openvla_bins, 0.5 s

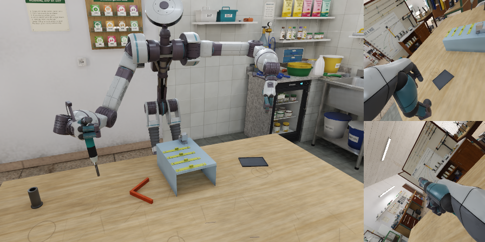R -303 30 1003, 100 -4 5, 6 36 -93, 0, tips 82 119 98, 33 48 76, 7 47 82. L 499 -69 1458, 1 93 37, 18 -36 91, 39, tips 22 -18 143, 22 -99 144, 8 -55 93. Base. Camera 752, -1 -93 -37

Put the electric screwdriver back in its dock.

72 136 114 129 161 141 0 122 131 127 128 128 128 128 128 128 128 128 128 128 128 128 82 128 128 128 128 128 128 128 128 128 128 128 128
